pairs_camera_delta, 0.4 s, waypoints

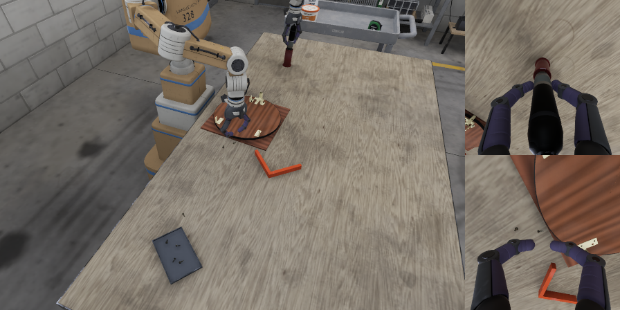R 12 -83 1166, 0 70 72, 83 -40 39, 22, tips 0 -20 131, 0 19 131. L 303 -592 1549, -1 71 70, 88 -33 34, 28, tips 0 22 147, 0 -22 147. Base. Camera 824, 1 -70 -71

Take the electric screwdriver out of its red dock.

R: position x=+0 y=+0 z=+0 rotation rx=-0.1 ry=+0.0 rz=+0.0 grip=+1 thumb thumb_x=+0 thumb_y=+0 thumb_z=+0 index index_x=+0 index_y=+0 index_z=+0 | L: position x=-1 y=+1 z=+1 rotation rx=+0.0 ry=-0.1 rz=+0.1 grip=-19 thumb thumb_x=+0 thumb_y=-27 thumb_z=-12 index index_x=+0 index_y=+37 index_z=-19
